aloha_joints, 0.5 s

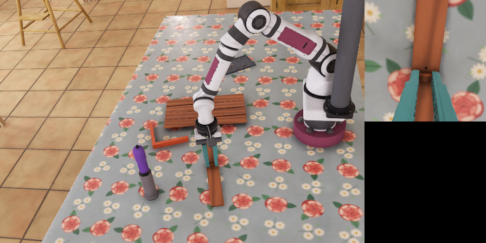R joints -27 43 107 -1 34 87, 344 197 17, -2 7 -100, 97 26 0, 17. Camera 111 1071 959, 26 -73 -64, -97 -22 -14
[-0.479, 0.757, 1.863, -0.013, 0.591, 1.518, 0.21]

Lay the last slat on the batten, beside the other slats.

[-0.475, 0.703, 1.871, -0.036, 0.644, 1.510, 0.00]
